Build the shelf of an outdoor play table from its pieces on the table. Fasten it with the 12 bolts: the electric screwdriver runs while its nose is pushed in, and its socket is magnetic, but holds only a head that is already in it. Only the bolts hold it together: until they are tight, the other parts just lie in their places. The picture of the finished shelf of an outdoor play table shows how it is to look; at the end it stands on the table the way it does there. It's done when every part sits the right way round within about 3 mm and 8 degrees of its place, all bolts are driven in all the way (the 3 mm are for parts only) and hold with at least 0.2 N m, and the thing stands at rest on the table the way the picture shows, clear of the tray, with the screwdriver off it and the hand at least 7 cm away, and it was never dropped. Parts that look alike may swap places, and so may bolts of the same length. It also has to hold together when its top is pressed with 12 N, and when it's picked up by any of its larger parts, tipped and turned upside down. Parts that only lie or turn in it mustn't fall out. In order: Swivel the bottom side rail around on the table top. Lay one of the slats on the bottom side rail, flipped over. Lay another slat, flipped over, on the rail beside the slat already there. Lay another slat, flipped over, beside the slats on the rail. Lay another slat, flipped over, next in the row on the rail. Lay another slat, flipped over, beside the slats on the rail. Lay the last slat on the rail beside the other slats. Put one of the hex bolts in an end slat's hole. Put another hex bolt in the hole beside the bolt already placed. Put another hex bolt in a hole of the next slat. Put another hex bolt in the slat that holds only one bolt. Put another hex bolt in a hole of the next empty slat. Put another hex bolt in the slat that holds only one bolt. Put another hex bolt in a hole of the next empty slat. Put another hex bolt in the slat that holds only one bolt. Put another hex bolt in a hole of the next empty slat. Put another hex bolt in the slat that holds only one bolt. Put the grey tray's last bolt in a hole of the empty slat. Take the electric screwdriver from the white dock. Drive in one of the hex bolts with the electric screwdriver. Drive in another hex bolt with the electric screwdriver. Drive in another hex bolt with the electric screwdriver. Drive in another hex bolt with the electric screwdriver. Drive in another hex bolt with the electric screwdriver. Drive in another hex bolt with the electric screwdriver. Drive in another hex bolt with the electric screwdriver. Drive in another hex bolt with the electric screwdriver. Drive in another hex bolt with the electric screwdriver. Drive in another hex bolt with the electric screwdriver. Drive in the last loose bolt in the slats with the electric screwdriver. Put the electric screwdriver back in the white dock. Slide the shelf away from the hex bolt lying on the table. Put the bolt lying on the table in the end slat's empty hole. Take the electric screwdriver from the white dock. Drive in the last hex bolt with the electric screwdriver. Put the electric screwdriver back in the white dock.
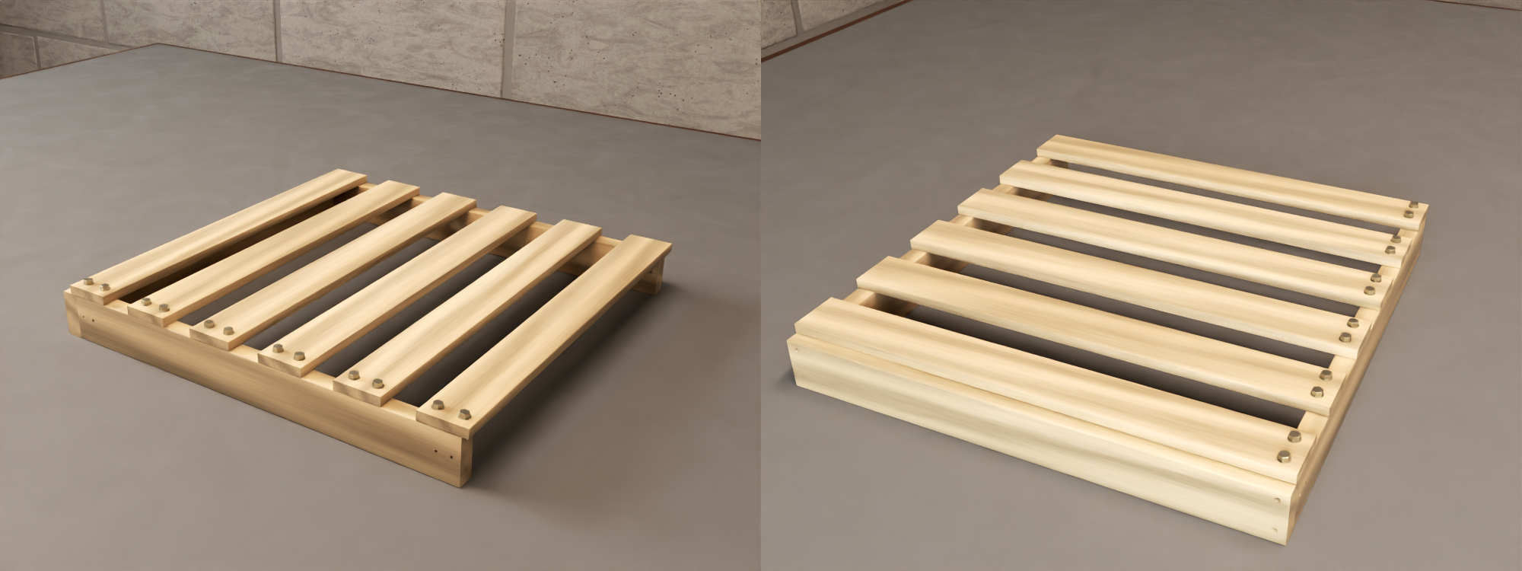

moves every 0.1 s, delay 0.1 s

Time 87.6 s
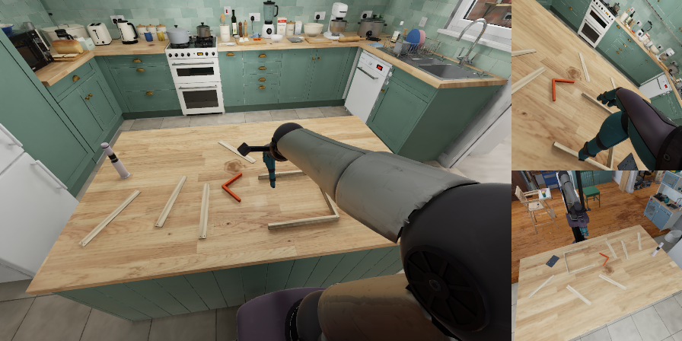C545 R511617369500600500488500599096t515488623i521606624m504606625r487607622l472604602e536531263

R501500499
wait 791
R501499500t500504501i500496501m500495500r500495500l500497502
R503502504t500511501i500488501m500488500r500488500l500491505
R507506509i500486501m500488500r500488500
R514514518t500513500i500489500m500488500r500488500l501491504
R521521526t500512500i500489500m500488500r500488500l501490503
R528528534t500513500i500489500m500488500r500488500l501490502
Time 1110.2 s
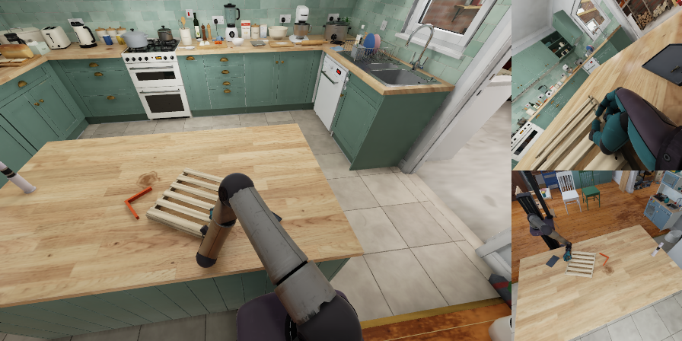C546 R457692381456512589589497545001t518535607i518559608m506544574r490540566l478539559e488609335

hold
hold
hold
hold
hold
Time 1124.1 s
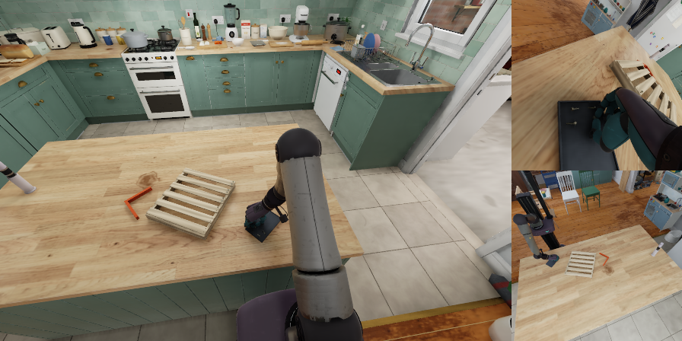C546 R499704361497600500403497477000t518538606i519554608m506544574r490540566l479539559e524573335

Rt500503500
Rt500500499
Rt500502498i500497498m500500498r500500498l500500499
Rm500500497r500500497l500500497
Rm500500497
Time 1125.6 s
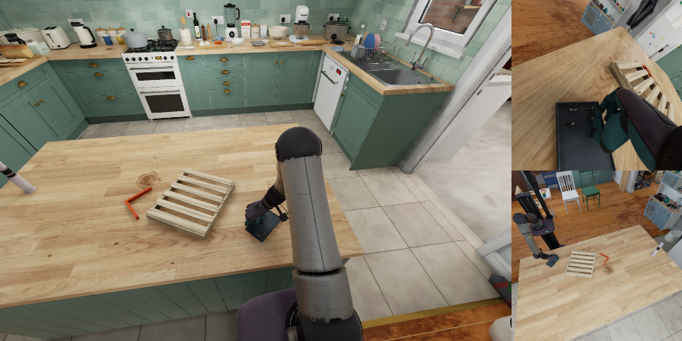C546 R499701361497600500403497477000t517538606i519551608m506544567r490541560l479540554e524571333

hold
hold
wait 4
R501498500500501501500t501502500i501497498
R502496503500503501500
R505494509500509500500t500502500
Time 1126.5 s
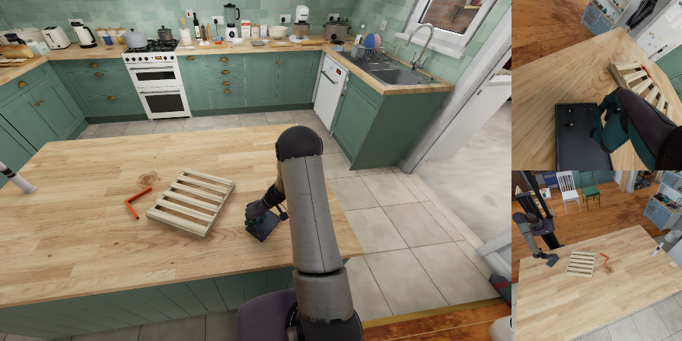C546 R499700361497600500402497478000t518539606i520551608m506544567r490541560l479540554e524571333

R508493517500516500500
R512494525500524500500
R515495531500530500500
R517497534501533500500
R517498536501535500500
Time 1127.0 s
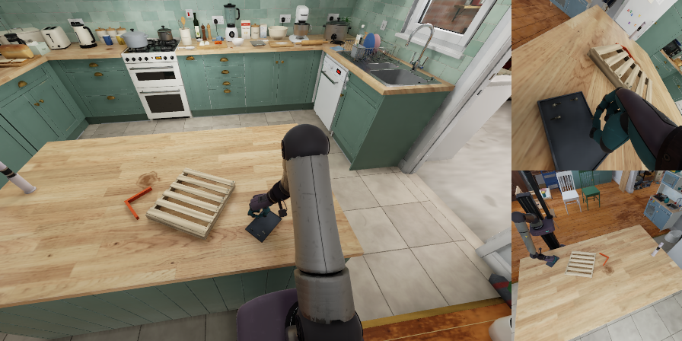C545 R504694376497600500401497514000t518539606i520551608m506544567r490541560l479540554e527565335

R517499537501535500500
R517500537500535500500
R517502536500535500500e509503503
R516504536501535500500
R515505534501533500500
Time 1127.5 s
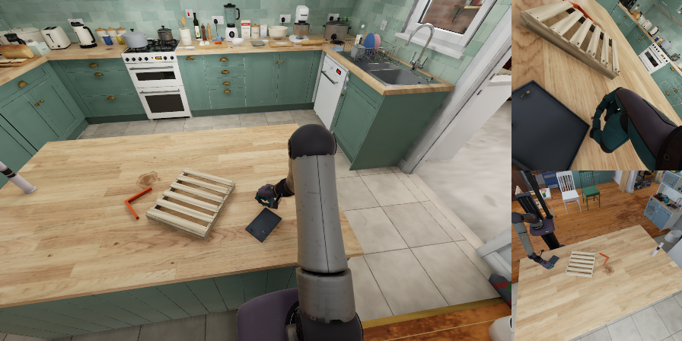C545 R511695392497600502423497563000t518539606i520551608m506544567r490541560l479540554e531566336

R514506531501531499500
R511506526500525499500
R508507520501520499500
R506508514501513500500
R504509508501508500500
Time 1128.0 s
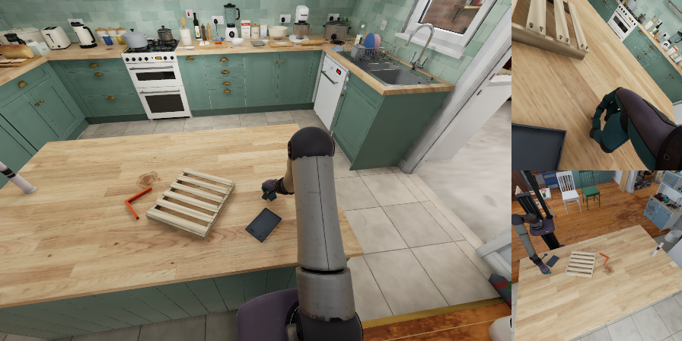C545 R516698403499600503451497587000t518539606i520551608m506544567r490541560l479540554e530569338

R503507504
R501506501
hold
R499502499
hold
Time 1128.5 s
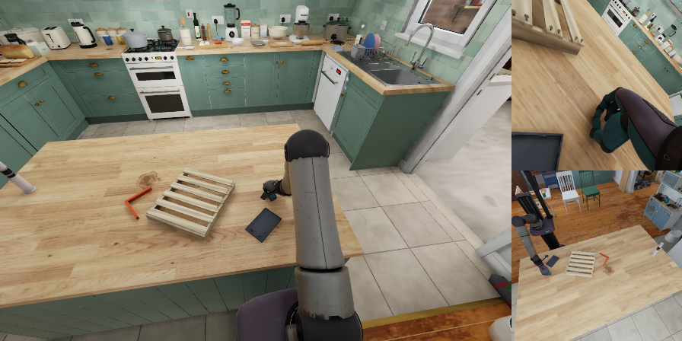C545 R517701405499600503454496588000t517539606i520551608m506544567r490541560l479540554e529572340

Ri500498499
R500500499t501500500i500499500
Rt500499500i500501500
Rt500496500i500503500
Rt500495501i500505500
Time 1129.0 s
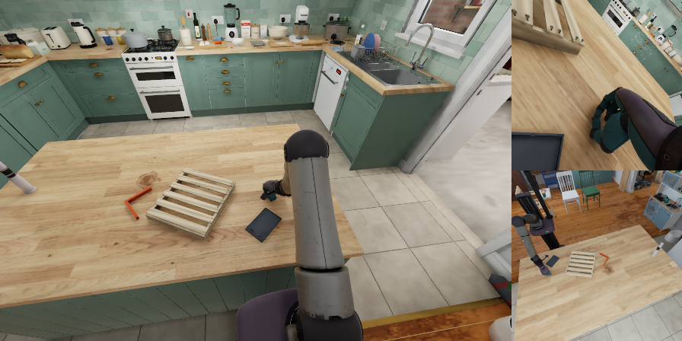C545 R516701404499600503453496588000t517538606i520553608m506544567r490541560l479540554e529572340

Rt500497500i499507500m500500501r500500501l500500501
Ri499505500m500500504r500499503l500499502
Rm500500505r500498503l500498503
Rm500500505r500499503
R501498499m500500502l500500502
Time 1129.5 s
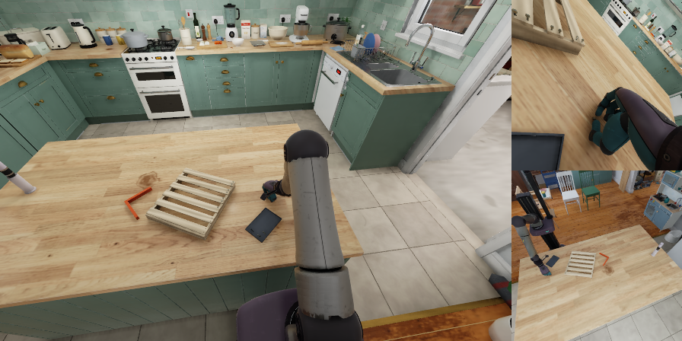C545 R516701404499600503453496588002t517535606i519559608m506544572r490540563l479538557e529572340

R501496500m500500502r500500502
R501494500499501502500l500500502
R502493500498502505500r500500502l500500502
R504494500496503508500
R506496500494504512500
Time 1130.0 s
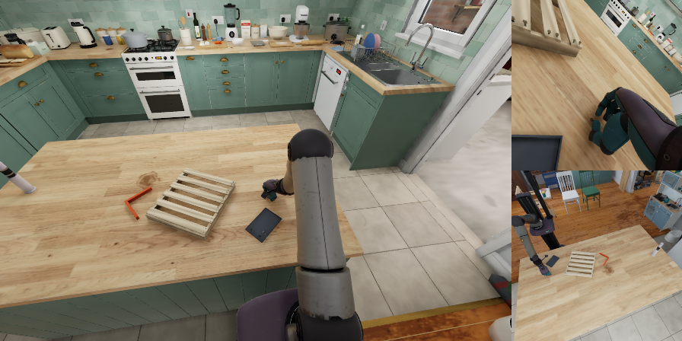C546 R517703402495600502455496589002t517534606i519559608m506544574r490540566l479539559e531575336

R506497501493504515500
R506498502493505516500
R506499501493505516500
R505500501493504515500
R504500500495503511500
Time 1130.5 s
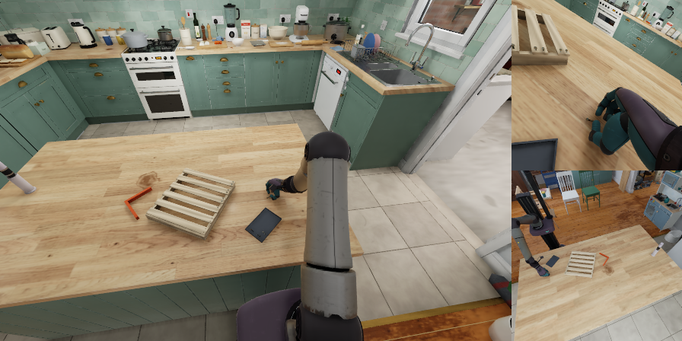C545 R518698405471595492463496593002t517534606i519559608m506544574r490540566l479539560e543575341

R503499500497502508500
hold
hold
R500499500
R500499500500500500500
hold
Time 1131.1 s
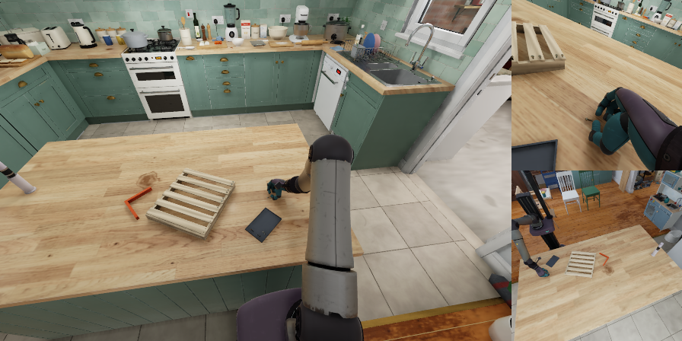C545 R518698405464593490465496593002t517534606i519559608m506544574r490540566l479539560e545576342

hold
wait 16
R499499498500499500500
R497500498500498500500
R494500496500496500500
R492501495500494500500
